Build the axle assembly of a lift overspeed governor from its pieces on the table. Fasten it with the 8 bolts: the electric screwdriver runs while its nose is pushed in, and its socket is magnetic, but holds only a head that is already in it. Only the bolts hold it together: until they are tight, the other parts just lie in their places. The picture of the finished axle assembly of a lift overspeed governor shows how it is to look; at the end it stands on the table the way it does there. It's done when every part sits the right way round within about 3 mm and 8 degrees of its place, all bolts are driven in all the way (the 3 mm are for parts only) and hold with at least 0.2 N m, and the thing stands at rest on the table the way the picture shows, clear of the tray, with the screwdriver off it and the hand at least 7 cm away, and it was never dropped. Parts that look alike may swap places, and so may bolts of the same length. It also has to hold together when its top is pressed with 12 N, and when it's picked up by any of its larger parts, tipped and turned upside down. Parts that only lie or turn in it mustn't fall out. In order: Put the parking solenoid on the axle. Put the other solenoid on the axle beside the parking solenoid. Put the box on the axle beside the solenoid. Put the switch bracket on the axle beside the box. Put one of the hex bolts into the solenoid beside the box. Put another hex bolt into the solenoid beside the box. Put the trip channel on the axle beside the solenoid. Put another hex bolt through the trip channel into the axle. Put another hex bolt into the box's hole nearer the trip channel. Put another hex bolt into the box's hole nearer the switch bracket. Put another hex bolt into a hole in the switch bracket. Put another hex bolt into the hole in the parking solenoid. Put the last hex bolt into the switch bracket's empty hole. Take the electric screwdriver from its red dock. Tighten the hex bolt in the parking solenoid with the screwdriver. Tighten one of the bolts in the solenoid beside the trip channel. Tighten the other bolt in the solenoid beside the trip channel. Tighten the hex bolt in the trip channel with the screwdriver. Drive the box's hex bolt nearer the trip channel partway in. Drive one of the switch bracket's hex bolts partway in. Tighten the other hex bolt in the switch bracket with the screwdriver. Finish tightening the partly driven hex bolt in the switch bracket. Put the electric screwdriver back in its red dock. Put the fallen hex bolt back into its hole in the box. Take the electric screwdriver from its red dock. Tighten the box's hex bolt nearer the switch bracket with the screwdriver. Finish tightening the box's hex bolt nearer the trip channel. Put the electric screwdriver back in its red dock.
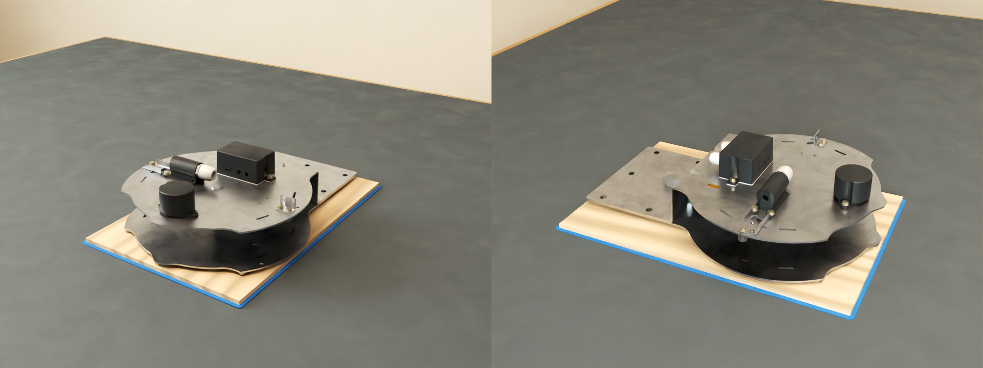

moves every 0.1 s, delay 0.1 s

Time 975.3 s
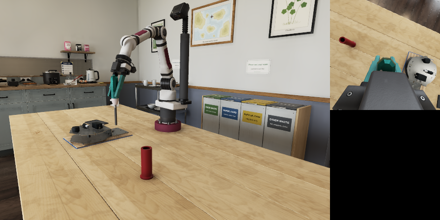C510 R443527474477591465417500556031

R469504543501507500500
R469505544501507500500
R469505545501508501500
R468505544501508501500
R468505543501508500500
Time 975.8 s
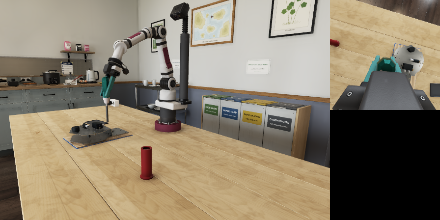C510 R427529496473591469425501567031

R468507542501509500500
R469511542501510500500
R473515537501509501500
R481518525501507501500
R489518513501505500500
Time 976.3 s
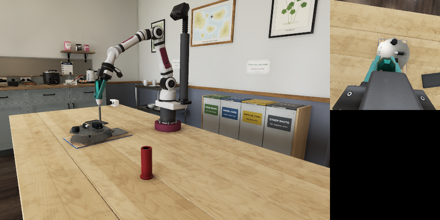C510 R412535516468591473436501577031

R495513505501503500500
R499508501
hold
hold
hold
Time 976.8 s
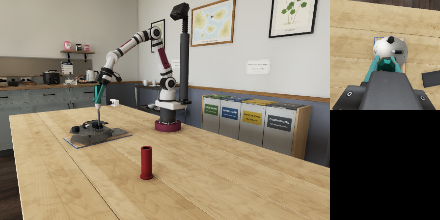C510 R410540518468591475439500579031

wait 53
R501501502
R501503503
R501504502
R501505501
R501504500
R500502500
